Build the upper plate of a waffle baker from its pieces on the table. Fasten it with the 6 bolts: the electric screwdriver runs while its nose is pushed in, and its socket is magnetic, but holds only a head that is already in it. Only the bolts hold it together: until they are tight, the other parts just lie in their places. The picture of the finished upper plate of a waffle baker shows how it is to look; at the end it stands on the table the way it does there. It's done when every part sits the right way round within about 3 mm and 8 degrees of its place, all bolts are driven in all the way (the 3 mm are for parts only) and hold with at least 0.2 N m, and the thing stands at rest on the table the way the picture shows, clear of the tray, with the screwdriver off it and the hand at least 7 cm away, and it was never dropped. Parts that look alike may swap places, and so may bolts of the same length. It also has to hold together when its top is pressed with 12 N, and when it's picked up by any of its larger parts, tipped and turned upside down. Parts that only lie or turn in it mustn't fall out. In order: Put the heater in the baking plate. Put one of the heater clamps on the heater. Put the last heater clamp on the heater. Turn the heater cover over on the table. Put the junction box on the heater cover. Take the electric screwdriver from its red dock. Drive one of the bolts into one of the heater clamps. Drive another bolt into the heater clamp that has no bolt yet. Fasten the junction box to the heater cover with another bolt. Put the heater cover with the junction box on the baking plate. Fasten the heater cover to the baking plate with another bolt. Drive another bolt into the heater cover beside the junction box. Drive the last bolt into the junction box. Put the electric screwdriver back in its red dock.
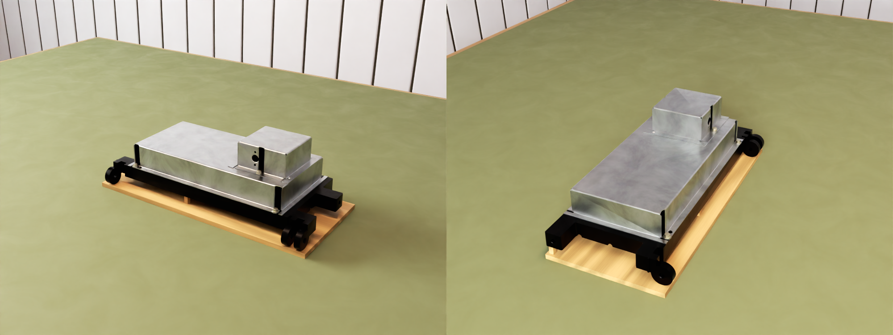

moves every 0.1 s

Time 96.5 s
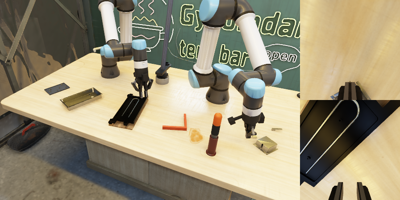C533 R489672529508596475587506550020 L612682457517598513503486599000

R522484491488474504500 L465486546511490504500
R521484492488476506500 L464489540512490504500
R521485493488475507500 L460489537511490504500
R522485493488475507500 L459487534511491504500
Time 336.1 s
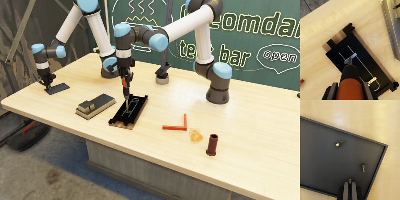C533 R319700599500600500451500413001 L465648518500600499443501582035

hold
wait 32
R500501500 L500500500
R500500500 L500502501
R501496499 L500504501
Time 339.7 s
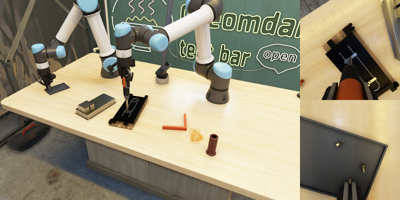C533 R319700599500600500451500413001 L465648518500600499443501582035

R504491499500500499500 L500505500
R510486499499499497500 L500505500
R517485498499498494500 L500505500
R526488497499497491500
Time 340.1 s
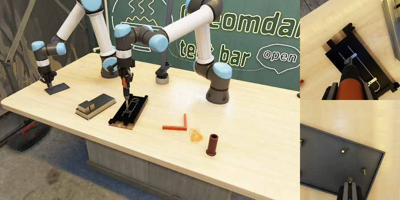C533 R324695598504600499453501412001 L465649518500600498443501582035

R535493496499497489500
R540495496499496487500 L500504500
R541495496498496486500 L500505500
R541494495498496486500
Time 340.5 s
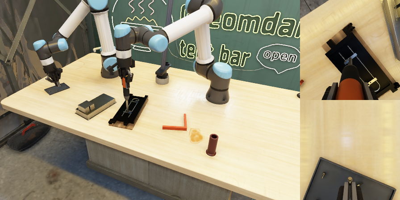C533 R340692596521598498458507409001 L465649518500600498443501582035

R539494495498496486500
R538494495498496486500 L501504500
R539494494497496486500
R540495494497496486500
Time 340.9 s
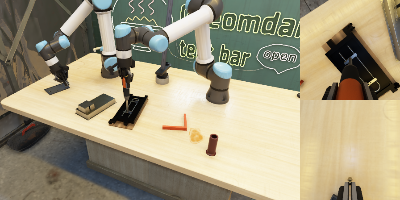C533 R355690594537593497465511407001 L465649518500600498443501582035

R540496494497497486500 L500504500
R542495495497497486500
R544494495496497486500 L500505500
R542494495496497487500
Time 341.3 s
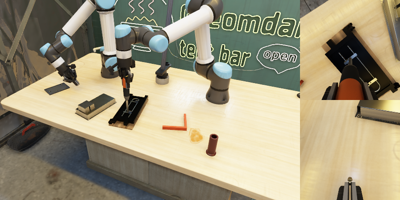C533 R375687592557582495473513405001 L465649518500600498443501582035

R541495495496497487500
R542495494496497486500 L500504499
R544495494496497486500
R542495494496497487500 L500504500
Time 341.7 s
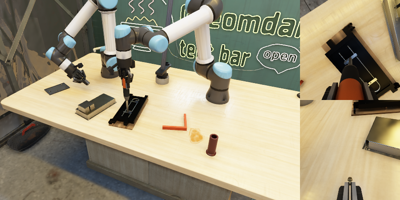C533 R394685589571570493480512403001 L465650518500600499443501582035

R542495493496497487500
R541494494495498486500 L500504501
R541494495495498486500
R540494496495498487500 L500504500
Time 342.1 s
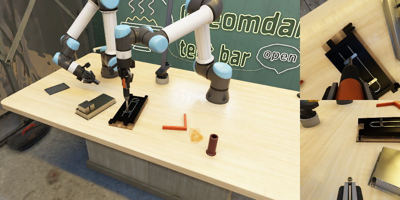C533 R412683587584554493486509401001 L465650518500600498443501582035

R540495496495498487500
R539497496495499487500
R539498497495499487500 L500504499
R537497497495499487500
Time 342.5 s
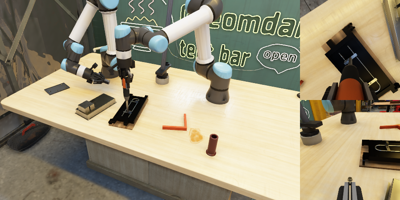C533 R429681585592537492490504401001 L465650518500600499443501582035

R533496498496500489500
R524496499497500492500
R514497499497500495500
R507498499499500497500
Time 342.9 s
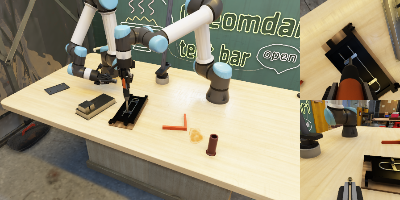C533 R440679584596525491491500400001 L465650518500600499443501582035

hold
hold
hold
hold
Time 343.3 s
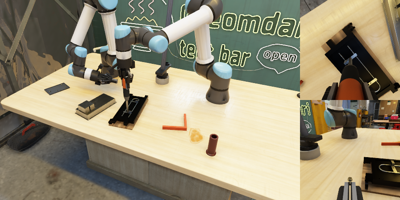C533 R441679584597524491491500400001 L465650518500600499443501582035

hold
hold
L500501500
L500497500
L501490500
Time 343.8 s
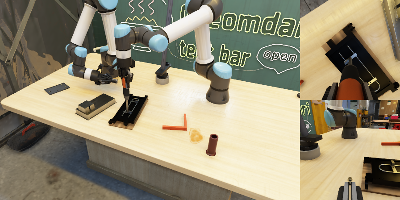C533 R441679584597524491491500400001 L465649518500600499443501582035

L501483500
L500477500
L499480500
L499488500
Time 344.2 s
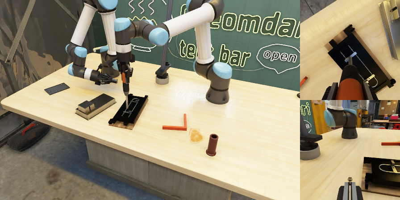C533 R441679584597524491491500400001 L465641518500600498443501582035

hold
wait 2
L500498500
hold
hold
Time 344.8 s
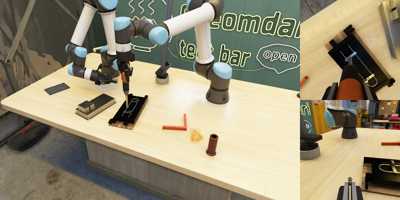C533 R441679584597524491491500400001 L465641518500600498443501582035

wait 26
L500498501
L499495504500502500500
L497490512500508500500
L495487521500515500500
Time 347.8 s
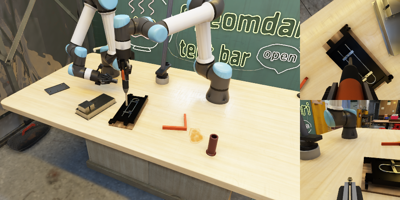C533 R441679584597524491491500400001 L464638521500600498450501587035

L491486533500523500500
L488486542500529500500
L488486544500531499500
L488485545501533499500
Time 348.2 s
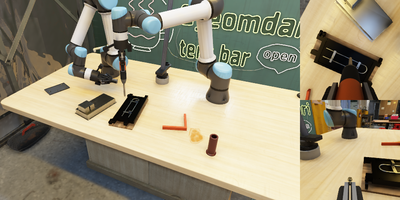C533 R441679584597524491491500400001 L460633537500600498485502599035

L484484545501533500500
L481484546501533500500
L481484548501533500500
L483485548500533500500
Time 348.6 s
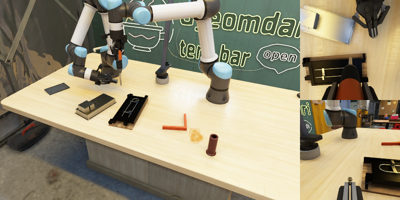C533 R441679584597524491491500400001 L452625560500600499541501591035

L484486546500533500500
L485488545501532500500
L486491540501529500500
L488494535501526501500
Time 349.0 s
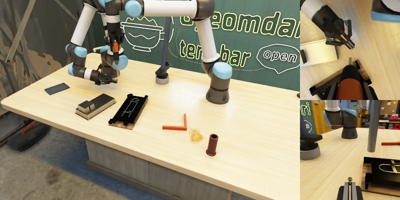C533 R441679584597524491491500400001 L445621578500600500578501563035

L492498525500518501500
L495501514500510501500
L498501505501504500500
L500500501
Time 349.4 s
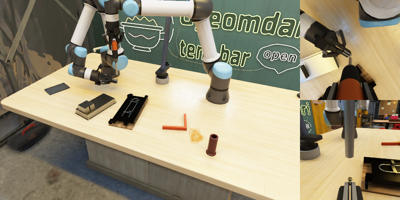C533 R440679584597524491491500400001 L444621584499600500586501551035

L500499500500500500500
hold
hold
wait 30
L500500500
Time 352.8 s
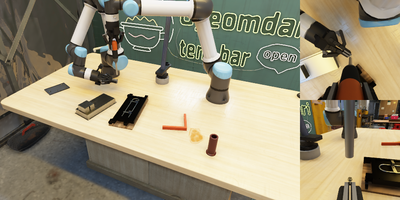C533 R441679584597524491491500400001 L444622584499600500586501551035

L500504500
L500508500
L499514500500499500500
L498518500
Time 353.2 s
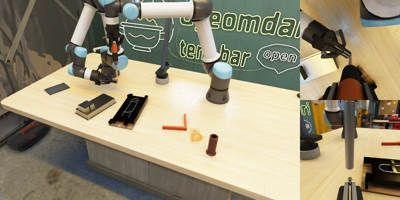C533 R441679584597524491491500400001 L443627584499600500585500552035

L499515501
L500507501
L501501500
L501500499
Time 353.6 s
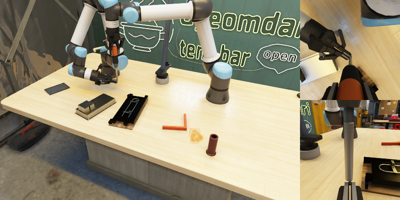C533 R441679584597524491491500400001 L443630584499600500585501552035

hold
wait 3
R500499500
hold
hold
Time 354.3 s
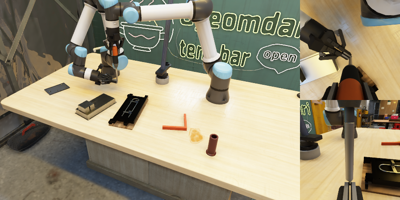C533 R441679584597525491491500400001 L443630584499600500585501552035

hold
hold
hold
R500500500499500499500
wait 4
